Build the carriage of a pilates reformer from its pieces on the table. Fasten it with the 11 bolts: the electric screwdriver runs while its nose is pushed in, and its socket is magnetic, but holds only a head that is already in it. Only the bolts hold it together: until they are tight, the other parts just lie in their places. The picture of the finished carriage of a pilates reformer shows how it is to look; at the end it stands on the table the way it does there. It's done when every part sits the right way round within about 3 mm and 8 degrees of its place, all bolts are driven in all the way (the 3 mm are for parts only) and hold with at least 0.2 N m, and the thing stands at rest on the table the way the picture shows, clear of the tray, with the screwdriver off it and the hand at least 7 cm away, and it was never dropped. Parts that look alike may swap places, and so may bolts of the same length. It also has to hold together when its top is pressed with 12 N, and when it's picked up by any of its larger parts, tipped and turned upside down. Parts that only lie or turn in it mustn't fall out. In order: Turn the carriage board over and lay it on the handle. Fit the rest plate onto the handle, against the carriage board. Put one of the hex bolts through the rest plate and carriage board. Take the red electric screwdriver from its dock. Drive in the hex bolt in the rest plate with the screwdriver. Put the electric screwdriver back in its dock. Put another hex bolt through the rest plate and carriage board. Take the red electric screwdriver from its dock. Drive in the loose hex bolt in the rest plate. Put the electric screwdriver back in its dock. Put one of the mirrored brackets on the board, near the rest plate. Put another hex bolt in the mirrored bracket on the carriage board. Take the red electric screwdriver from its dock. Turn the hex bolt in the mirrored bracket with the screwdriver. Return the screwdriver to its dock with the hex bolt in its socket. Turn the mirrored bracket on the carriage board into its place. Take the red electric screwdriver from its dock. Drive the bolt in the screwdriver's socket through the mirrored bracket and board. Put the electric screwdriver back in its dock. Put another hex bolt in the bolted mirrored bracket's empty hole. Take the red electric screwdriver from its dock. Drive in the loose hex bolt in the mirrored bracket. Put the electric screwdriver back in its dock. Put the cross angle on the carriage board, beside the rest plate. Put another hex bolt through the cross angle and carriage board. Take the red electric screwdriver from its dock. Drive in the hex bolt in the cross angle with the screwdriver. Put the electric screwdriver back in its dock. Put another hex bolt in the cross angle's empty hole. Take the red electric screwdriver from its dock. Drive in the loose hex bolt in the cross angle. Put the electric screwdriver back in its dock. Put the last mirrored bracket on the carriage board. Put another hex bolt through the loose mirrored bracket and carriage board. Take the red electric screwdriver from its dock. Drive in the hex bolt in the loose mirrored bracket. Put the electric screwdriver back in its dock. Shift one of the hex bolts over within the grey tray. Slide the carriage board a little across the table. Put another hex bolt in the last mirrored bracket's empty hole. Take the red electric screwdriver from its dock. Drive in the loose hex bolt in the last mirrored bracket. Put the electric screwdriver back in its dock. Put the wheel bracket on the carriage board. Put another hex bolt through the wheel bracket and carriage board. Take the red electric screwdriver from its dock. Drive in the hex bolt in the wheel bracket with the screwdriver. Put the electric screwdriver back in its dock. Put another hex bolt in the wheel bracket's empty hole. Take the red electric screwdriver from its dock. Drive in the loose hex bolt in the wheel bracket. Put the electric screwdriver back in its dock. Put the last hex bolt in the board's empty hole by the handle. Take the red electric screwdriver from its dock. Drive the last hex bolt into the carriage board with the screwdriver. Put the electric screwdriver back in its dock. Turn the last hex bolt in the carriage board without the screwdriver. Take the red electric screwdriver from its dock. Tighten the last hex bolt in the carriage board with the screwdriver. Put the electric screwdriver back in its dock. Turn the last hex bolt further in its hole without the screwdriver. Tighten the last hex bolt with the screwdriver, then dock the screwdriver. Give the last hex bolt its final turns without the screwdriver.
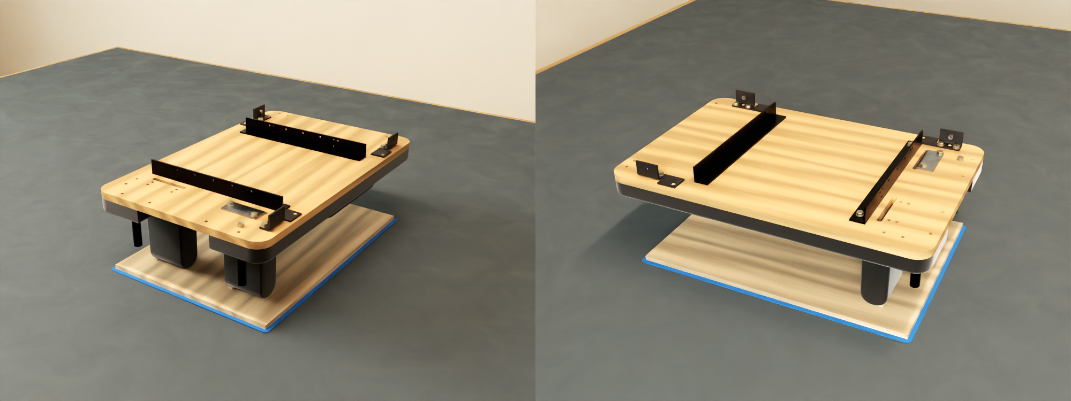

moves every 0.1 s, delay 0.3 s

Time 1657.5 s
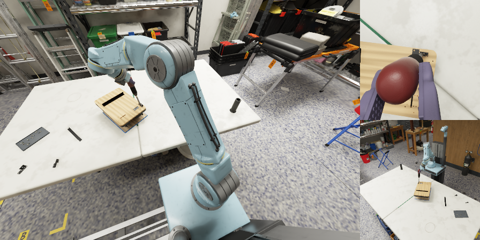C552 R439595390521583552593501462034e495535321

hold
hold
hold
hold
hold
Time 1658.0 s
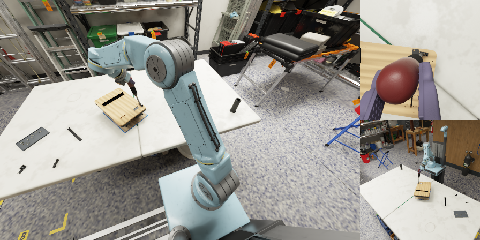C552 R439595390521583552593501462034e495535321

hold
hold
hold
hold
hold
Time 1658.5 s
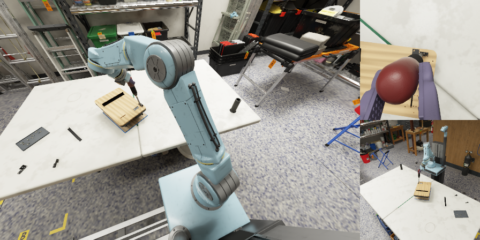C552 R439595391521583552593501462034e495535321

hold
hold
hold
hold
hold
